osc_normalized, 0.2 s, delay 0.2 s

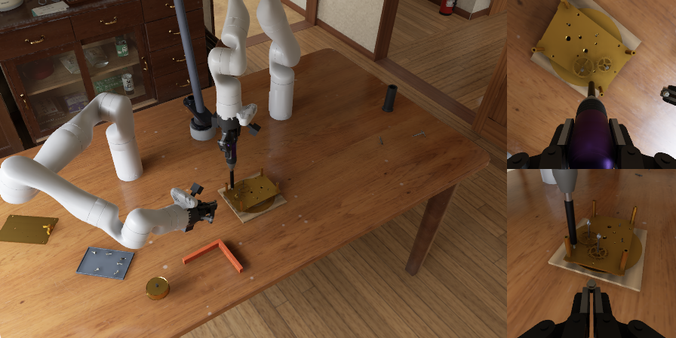R 431 -196 87, -30 82 -49, 94 34 0, 3. L 349 -70 209, 1 -1 -100, 59 -81 1, 33. Camera 1343 -610 1194, -61 39 -69, 53 85 0

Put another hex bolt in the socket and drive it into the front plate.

[0.000, 0.000, 0.000, 0.000, 0.000, 0.000, 1.00, -0.005, 0.003, -0.001, 0.000, 0.000, 0.000, 1.00]
